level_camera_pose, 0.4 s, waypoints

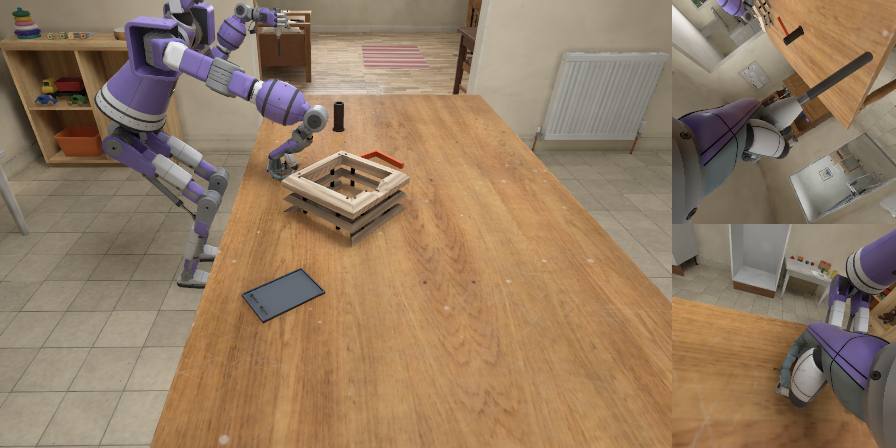R -164 643 1191, -3 96 -26, -95 6 30, 0, tips 17 39 106, 19 53 107, 7 44 68, -10 41 60. L -199 340 2140, 95 6 31, -31 -3 95, 0, tips 35 -64 103, 20 -37 68, 5 -36 68, -10 -33 63. Base. Camera 638, 0 56 83, 100 -1 0
R459661548497596474405506530000t500500500i500500500m500500500r500500500 L450585785595506531469497595000t500500500i500500500m500500500r500500500 B500500500

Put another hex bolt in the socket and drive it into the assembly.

R459659548t500502499i500499500m500500498r500501498 L450585785595507531469497595000t498499499i501493491m500491490r500490489
